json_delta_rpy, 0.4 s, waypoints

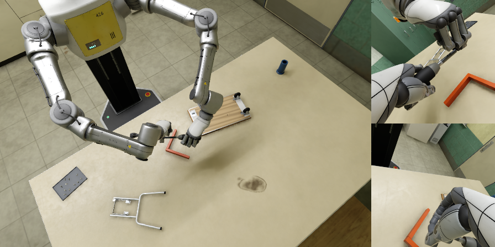R 655 3 893, 15 -2 -99, -65 75 -11, 0, tips 19 45 122, 20 57 123, 7 47 74, -11 45 66. L 742 113 870, 10 -14 -99, -30 94 -16, 0, tips 25 -80 122, 25 -85 105, 5 -60 91, -13 -49 84. Base. Camera 1122 -135 1894, -41 23 -88, 57 82 -5

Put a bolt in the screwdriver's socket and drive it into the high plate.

{"right": {"position": {"x": -0.3, "y": -0.2, "z": 0.9}, "rotation": {"roll": -10.4, "pitch": -12.6, "yaw": -3.1}, "thumb": {"thumb_x": -1.0, "thumb_y": 2.1, "thumb_z": -1.1}, "index": {"index_x": 0.1, "index_y": -1.6, "index_z": -1.0}, "middle": {"middle_x": -0.1, "middle_y": 0.0, "middle_z": 0.6}, "ring": {"ring_x": 0.0, "ring_y": -0.5, "ring_z": 0.4}}, "left": {"position": {"x": -12.1, "y": 8.5, "z": 7.4}, "rotation": {"roll": 12.1, "pitch": 11.4, "yaw": 5.8}, "thumb": {"thumb_x": 4.0, "thumb_y": -15.2, "thumb_z": -12.2}, "index": {"index_x": 0.0, "index_y": 6.0, "index_z": -2.0}, "middle": {"middle_x": 0.0, "middle_y": 1.3, "middle_z": -2.7}, "ring": {"ring_x": 0.0, "ring_y": 0.5, "ring_z": -3.6}}, "base": {"forward": 0.0, "left": -0.2, "turn_left": 0.0}}
